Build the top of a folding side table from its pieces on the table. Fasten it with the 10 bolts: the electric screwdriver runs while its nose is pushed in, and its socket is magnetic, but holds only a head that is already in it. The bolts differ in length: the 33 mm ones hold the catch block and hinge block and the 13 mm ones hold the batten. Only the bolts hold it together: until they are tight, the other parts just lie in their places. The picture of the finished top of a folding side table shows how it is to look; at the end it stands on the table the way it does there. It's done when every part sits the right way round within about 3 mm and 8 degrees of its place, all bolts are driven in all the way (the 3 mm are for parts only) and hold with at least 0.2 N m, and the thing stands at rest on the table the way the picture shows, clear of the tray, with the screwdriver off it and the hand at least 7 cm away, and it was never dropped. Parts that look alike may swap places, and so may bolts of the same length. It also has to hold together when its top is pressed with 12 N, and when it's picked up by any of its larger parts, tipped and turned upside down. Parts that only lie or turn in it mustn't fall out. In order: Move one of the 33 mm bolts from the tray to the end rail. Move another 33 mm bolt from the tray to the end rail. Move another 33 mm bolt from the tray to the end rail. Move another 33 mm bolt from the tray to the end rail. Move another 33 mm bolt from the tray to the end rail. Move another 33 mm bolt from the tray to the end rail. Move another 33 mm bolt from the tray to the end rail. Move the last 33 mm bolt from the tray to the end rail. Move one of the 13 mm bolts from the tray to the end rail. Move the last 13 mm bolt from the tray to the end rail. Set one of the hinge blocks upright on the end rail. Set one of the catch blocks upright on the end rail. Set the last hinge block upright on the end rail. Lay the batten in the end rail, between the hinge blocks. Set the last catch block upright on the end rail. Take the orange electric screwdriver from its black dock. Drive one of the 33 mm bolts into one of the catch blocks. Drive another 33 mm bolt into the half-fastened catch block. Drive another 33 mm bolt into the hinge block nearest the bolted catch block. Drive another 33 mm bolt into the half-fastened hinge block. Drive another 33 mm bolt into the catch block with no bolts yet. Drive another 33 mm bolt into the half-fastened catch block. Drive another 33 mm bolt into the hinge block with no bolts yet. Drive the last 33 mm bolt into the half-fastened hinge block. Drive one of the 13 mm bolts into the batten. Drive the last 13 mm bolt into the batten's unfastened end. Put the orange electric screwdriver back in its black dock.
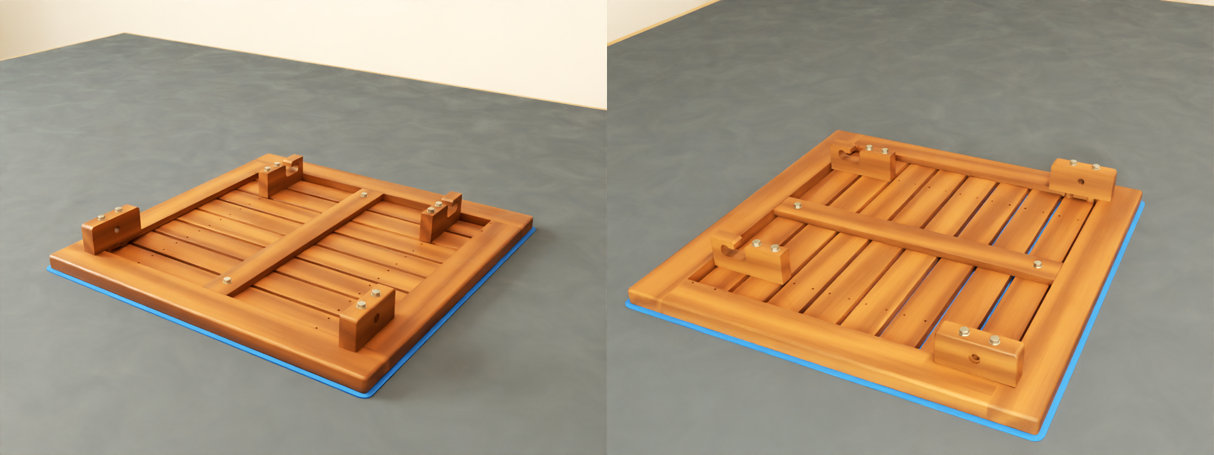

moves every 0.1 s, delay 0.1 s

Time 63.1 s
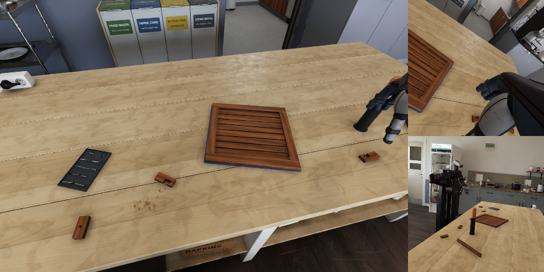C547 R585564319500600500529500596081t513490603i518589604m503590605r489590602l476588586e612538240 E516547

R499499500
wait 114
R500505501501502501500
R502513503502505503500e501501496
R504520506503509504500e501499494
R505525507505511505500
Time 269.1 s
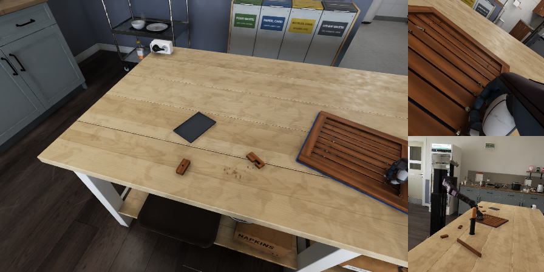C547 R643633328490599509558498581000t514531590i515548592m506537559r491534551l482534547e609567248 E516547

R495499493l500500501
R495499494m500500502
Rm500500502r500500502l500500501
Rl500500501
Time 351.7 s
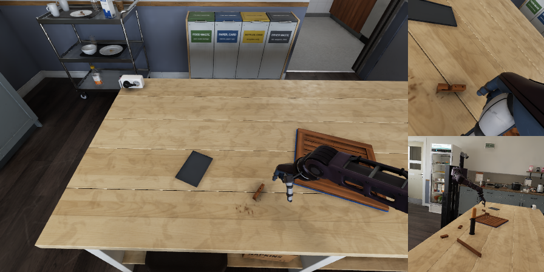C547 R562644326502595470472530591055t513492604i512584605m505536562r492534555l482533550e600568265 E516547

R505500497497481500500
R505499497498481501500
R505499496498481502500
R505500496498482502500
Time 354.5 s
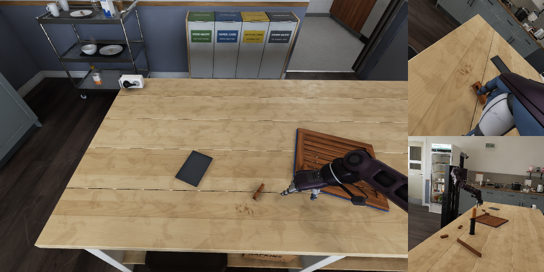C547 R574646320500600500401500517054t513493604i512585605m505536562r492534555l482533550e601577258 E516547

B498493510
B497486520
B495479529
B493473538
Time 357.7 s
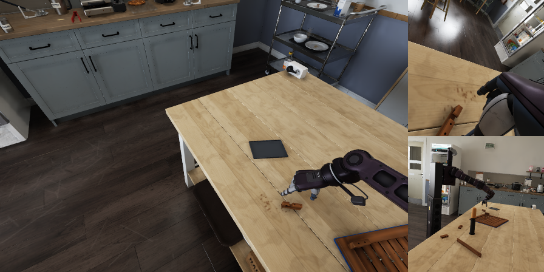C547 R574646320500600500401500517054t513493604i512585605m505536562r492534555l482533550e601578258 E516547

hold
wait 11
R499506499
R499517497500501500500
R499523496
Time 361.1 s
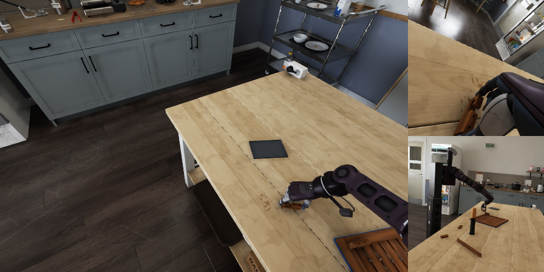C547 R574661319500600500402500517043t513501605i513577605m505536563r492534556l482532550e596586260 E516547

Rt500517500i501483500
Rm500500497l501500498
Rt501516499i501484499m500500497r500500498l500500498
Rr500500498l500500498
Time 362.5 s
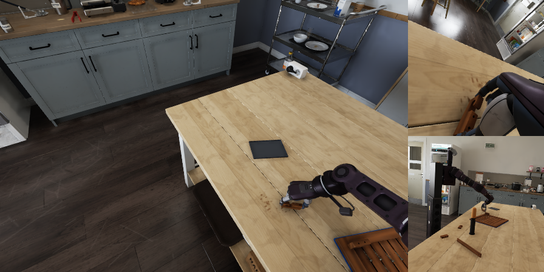C547 R574661319501600499402501517039t513504604i512573605m505538553r491535547l482535543e595586260 E516547

Rr500501499
E491500
E470501
Rt500516499 E438503
E405505
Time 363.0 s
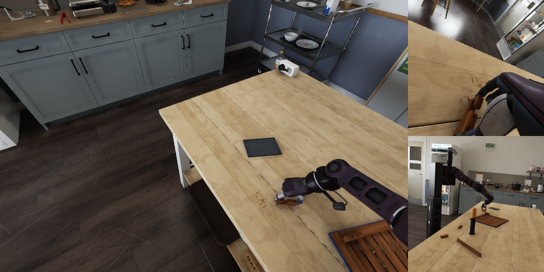C547 R568661324501600499401501511039t513504604i512573605m505538553r491536547l482535542e593586267 E513547

E377506
E359506
E353506
E359506
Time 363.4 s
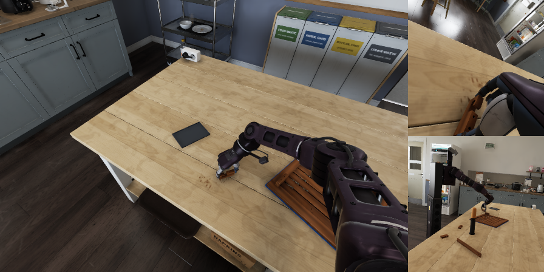C549 R511661346501600500408501460039t513504604i512573605m505538553r491536547l482535542e561585309 E483548

E376506
E404505
E440503
hold
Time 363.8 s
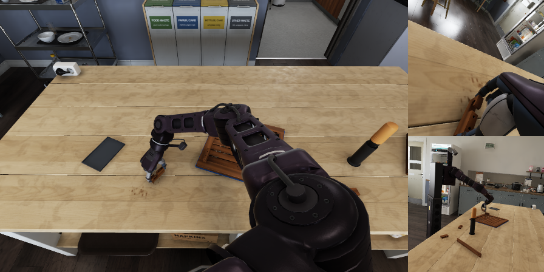C550 R451660338501600500440501420039t513504604i512573605m505538553r491536547l482535542e513585330 E453550

hold
hold
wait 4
R500499499
R500496499
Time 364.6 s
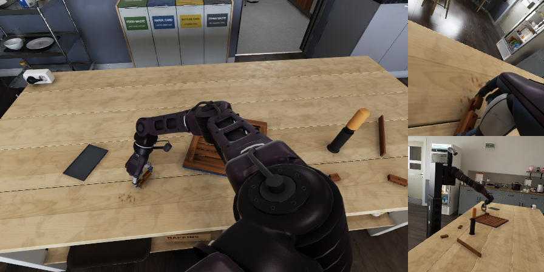C550 R444660334501600500446501416039t513504604i512573605m505538553r491536547l482535542e506585331 E449550

R500494499
R500493499
R501492498
R501488499
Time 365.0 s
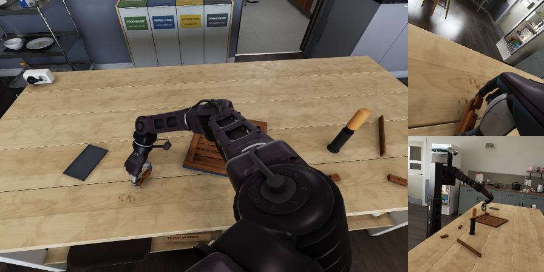C550 R444658334501600500446501416039t513504604i512573605m505538553r491536547l482535542e507584332 E449550

R500482499
R500474499500501500500
R502470502500504500500
R507473507500509500500
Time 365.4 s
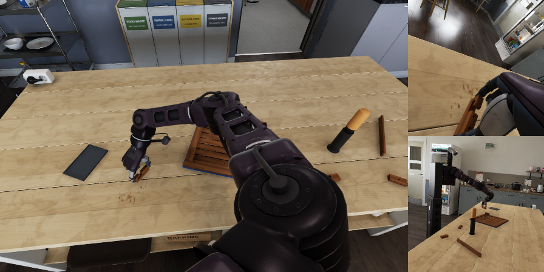C550 R444649334501600500445501417039t513504604i512573605m505538553r491536547l482535542e510580334 E449550

R512480512499515500500
R514489514499518500500
R515495515500518500500e524490503
R515497515500519500500
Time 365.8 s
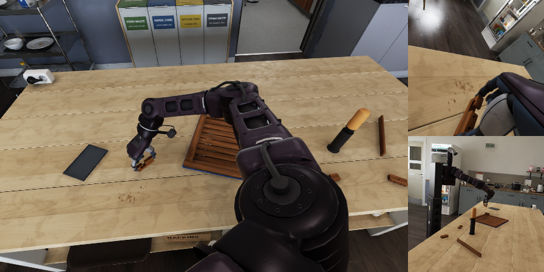C550 R449642340501600500428500431039t513504604i512573605m505538553r491536547l482535542e520575336 E449550

R515496515500519500500
R515496515500518500500
R515497516500518500500
R515497515500519500500
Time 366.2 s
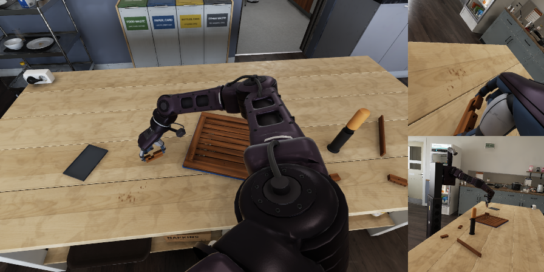C550 R456641348501600499410500457039t513504604i512573605m505538553r491536547l482535542e532571337 E449550

R515497515500519500500
R515497515500519500500
R515497515500518500500
R515496515501518500500
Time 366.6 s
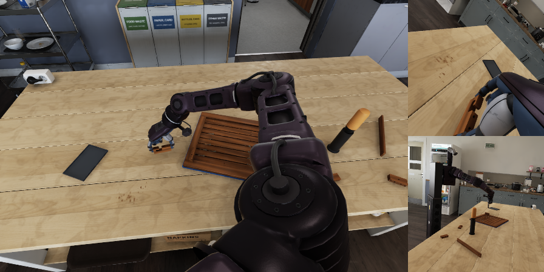C550 R462640354501600499402500480039t513504604i512573605m505538553r491536547l482535542e538568336 E449550

R515496515501519500500
R515496515500519500500
R514497515500519500500
R514498516500518500500
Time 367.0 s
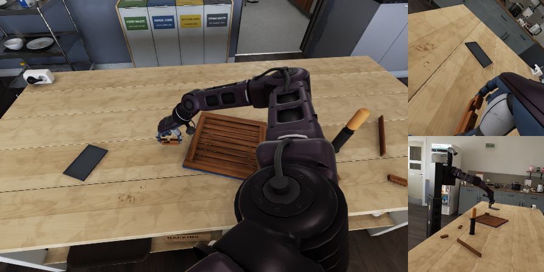C550 R469638361500600499400500508039t513504604i512573605m505538553r491536547l482535542e544565335 E449550

R515498515500519500500t501516499
R515498515500519499500
R515498515500519500500
R515499516500519500500
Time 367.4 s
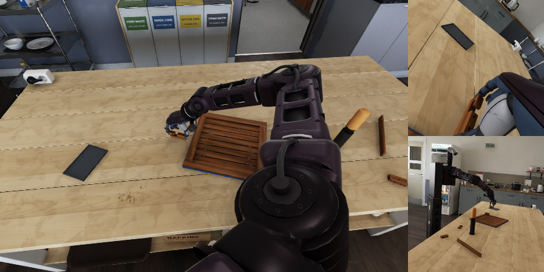C550 R475638368500600499406501535039t513504604i512573605m505538553r491536547l482535542e548563334 E449550

R515501516501519500500
R514501516501519499500
R514501515500519499500
R515502515500519500500
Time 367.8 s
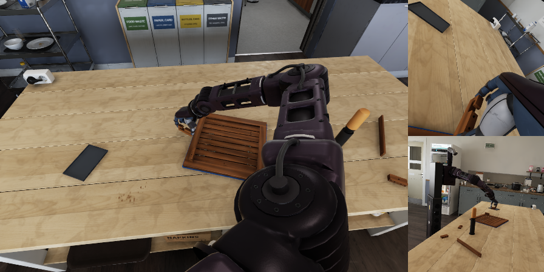C550 R482638376500600499422501563039t513504604i512573605m505538553r491536547l482535542e551562333 E449550

R515502515500519500500
R516502515500519500500
R515502515500519500500e499499501
R515503516500519500500
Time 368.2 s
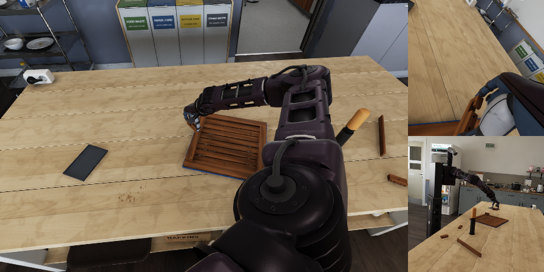C550 R488639382500600499440501580039t513504604i512573605m505538553r491536547l482535542e552562332 E449550

R514502516501519500500
R514503515501519499500
R514502515500519499500
R514502515500518500500
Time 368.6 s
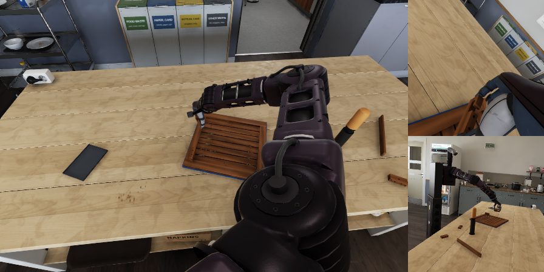C550 R495640389500600499464501593039t513504604i512573605m505538553r491536547l482535542e551562333 E449550

R514502515500518500500
R515502516500519500500
R515503516500519499500
R514503515501519499500
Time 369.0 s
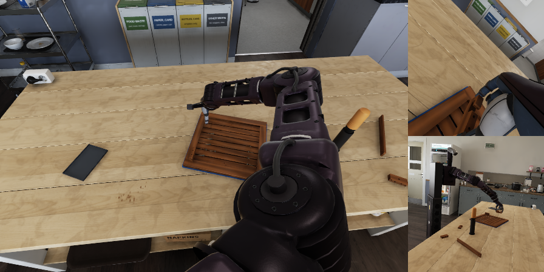C550 R501641396499600499491501600039t513504604i512573605m505538553r491536547l482535542e549564333 E449550

R514503515501518500500
R513507513500516500500
R511513510500513500500
R506520507501509499500
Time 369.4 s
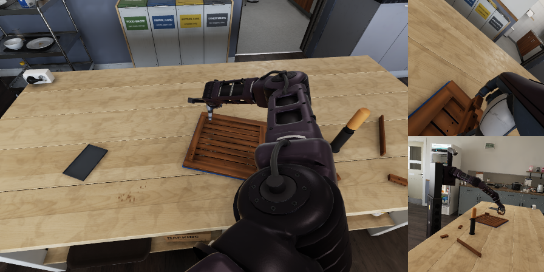C550 R507644402499600499517501599039t513504604i512573605m505538553r491536547l482535542e544567334 E449550

R503523504501505499500
R502522500i501485499
R501516499500501500500
R500509499
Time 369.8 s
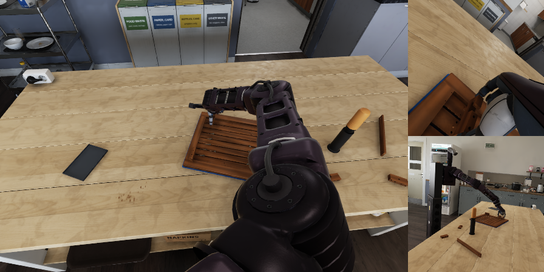C550 R509654404500600499523501597038t513504604i512573605m505538553r491536547l482535542e538573334 E449550

hold
hold
hold
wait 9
R499500499501500499500
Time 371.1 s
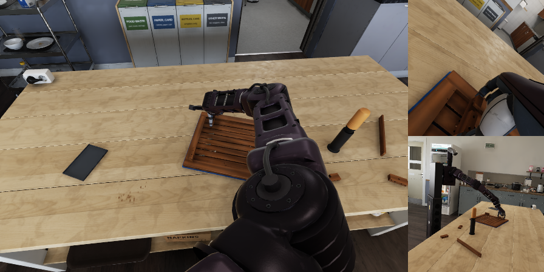C550 R509655404500600499524501597038t513504604i512573605m505538553r491536547l482535542e537575334 E449550

R498502499502499499500
R498503499501499499500
R499504498
R499503498
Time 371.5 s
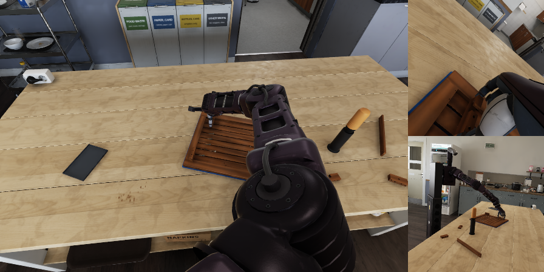C550 R508656404501600500523499597038t513504604i512573605m505538553r491536547l482535542e536575334 E449550

R500502499
R500501499
R500501499
R500501499
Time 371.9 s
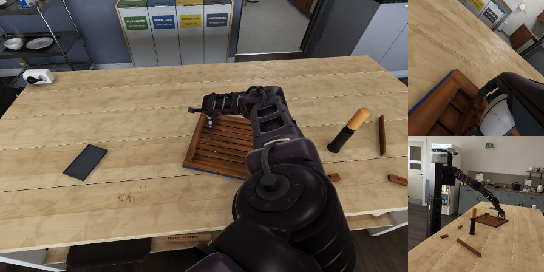C550 R508658404501600500523499597038t513504604i512574605m505538553r491536547l482535542e535576334 E449550

hold
hold
hold
hold
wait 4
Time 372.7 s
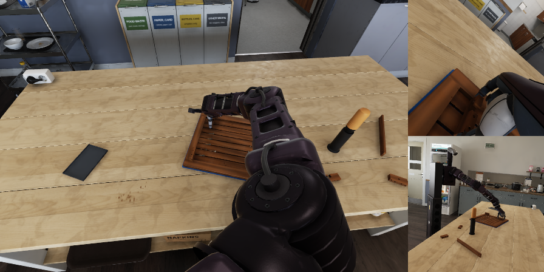C550 R508658404501600500523499597039t513504604i512575605m505538553r491536547l482535542e535577334 E449550

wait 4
Rt500513500i501487500
Rt500505500i500495500
Rt500499500i500501500
Rt500497500i500503500
Rt500496500i500504500
hold
Rm500499503r500499502l500499502
Rm500499506r500499503l500498504
Rt500496500i500504500m500499506r500498506l500499503
Rt500493500i501507500m500500505r500500504l501499505
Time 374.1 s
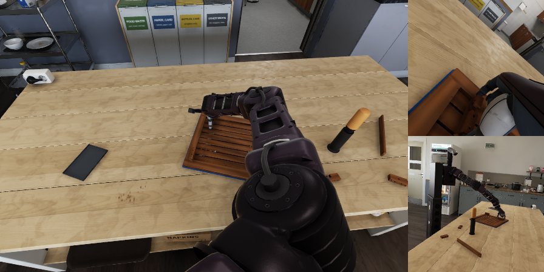C550 R508658404501600500523499597045t513500604i512579605m505537556r492535549l482534544e535577334 E449550

R499498499m500500504r500500502
Rr500500502
hold
Rr500500502l500500501
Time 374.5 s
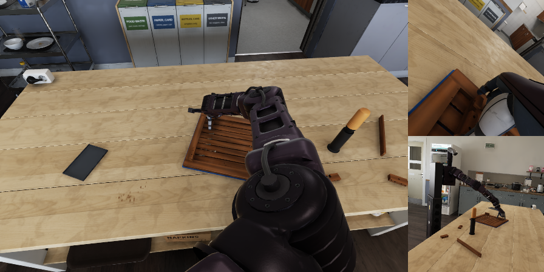C550 R508658404501600500523499597056t513493604i513586605m505536562r492534553l482533549e535577334 E449550

hold
Rr500500501
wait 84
R500497499
R500491499e502492502
R500485499
R501481499
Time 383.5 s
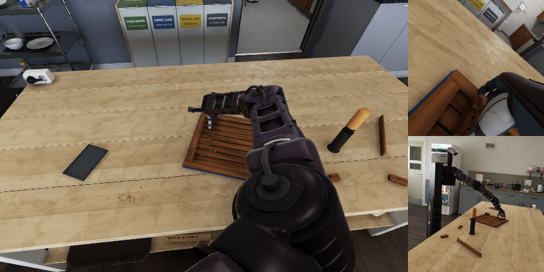C550 R508657404501600500523499597056t513493604i513586605m505536562r492534555l482533550e535575334 E449550

R500478498
R500472499
R500466499
R499458499
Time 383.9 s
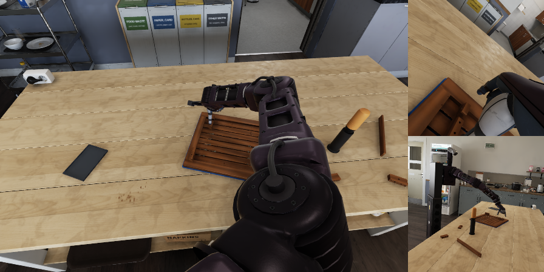C550 R508647404501600501523499597056t513493604i513586605m505536562r492534555l482533550e540570335 E449550

R499452499
R499450499
R500450499
R500450498
